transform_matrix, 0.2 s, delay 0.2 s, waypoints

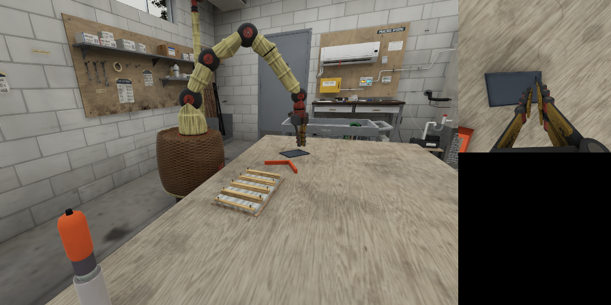R 593 286 818, 8 10 -99, 65 75 13, 10. Base. Camera 716 -966 1141, -41 86 -29, 91 42 -3
matrix: -0.758 0.646 0.083 0.593 0.652 0.752 0.099 0.286 0.001 0.129 -0.992 0.818; gripper: 0.010
base: 0.000 0.000 0.000

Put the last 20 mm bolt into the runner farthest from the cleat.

matrix: -0.764 0.638 0.093 0.596 0.645 0.756 0.111 0.291 0.000 0.144 -0.990 0.806
